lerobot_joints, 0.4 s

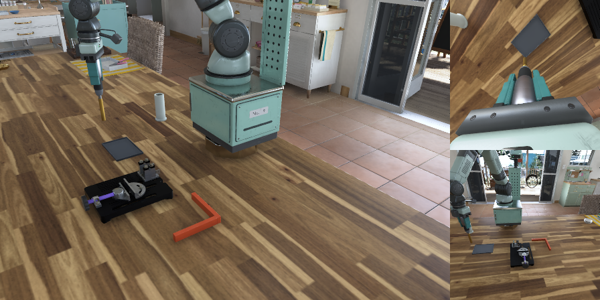R joints 25 27 -9 113 6 41 -6, 367 -260 245, 0 0 -100, 53 85 0, 34. Camera 705 935 613, -51 -71 -47, -81 58 1
{"j1.pos": 25.1, "j2.pos": 26.5, "j3.pos": -8.8, "j4.pos": 113.3, "j5.pos": 6.2, "j6.pos": 41.0, "j7.pos": -5.5, "grip.pos": 36}

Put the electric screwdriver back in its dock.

{"j1.pos": 34.0, "j2.pos": 22.2, "j3.pos": -14.0, "j4.pos": 117.7, "j5.pos": 7.9, "j6.pos": 41.3, "j7.pos": -7.6, "grip.pos": 0}
